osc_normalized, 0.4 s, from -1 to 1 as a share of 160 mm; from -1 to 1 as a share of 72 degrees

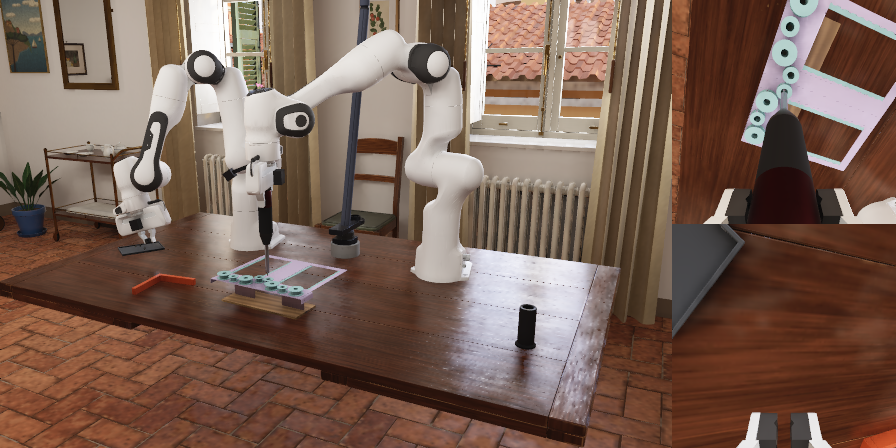R 323 -590 66, -1 29 -96, -16 94 29, 8. L 501 19 303, 0 0 -100, -95 -30 0, 37. Camera 1797 916 669, -85 -45 -27, -46 89 -1

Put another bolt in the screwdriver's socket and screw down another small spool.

[-0.221, -0.380, -0.142, -0.173, -0.051, 0.282, 0.78, 0.000, 0.000, 0.000, 0.000, 0.000, 0.000, 0.31]
